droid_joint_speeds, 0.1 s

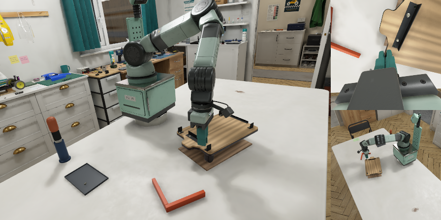R joints -15 65 -58 104 69 55 98, 444 -226 120, 0 0 -100, -13 99 0, 6. Camera 717 -763 517, -57 71 -41, 80 59 -8

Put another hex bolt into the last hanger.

[0.00, 0.06, 0.02, -0.04, 0.00, -0.03, 0.04, 1.00]
